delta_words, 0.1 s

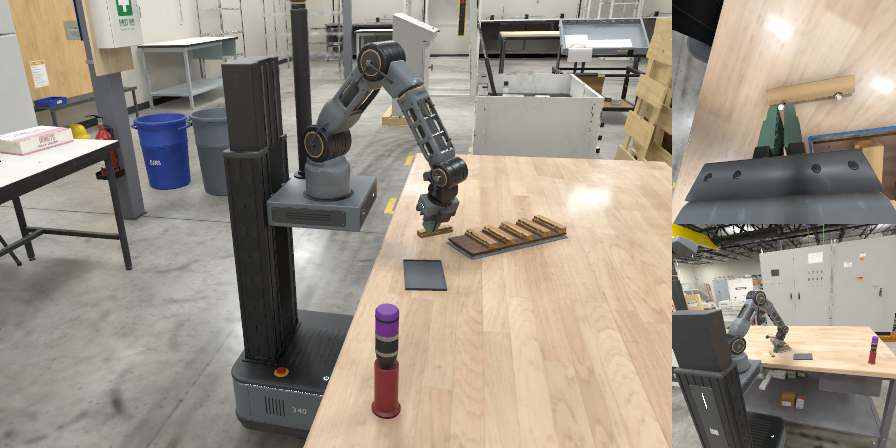R 246 575 1361, -15 91 38, 93 0 38, 6. Base. Camera 616, -1 38 92, 100 3 0

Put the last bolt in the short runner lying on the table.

R right 1 down 1 tipaway 0 close 6 B500500500
